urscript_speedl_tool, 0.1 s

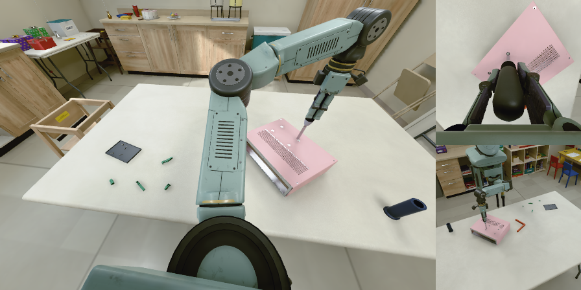R 356 323 451, 0 100 -1, -31 -1 -95, 32. Base. Camera 578, 0 75 66, 100 0 0

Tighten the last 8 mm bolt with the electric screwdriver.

speedl(in_tool([0.029, 0.000, 0.022, 0.00, 0.00, 0.00]), a=5)
rq_move(255)
set_base([0.000, 0.000, 0.00])
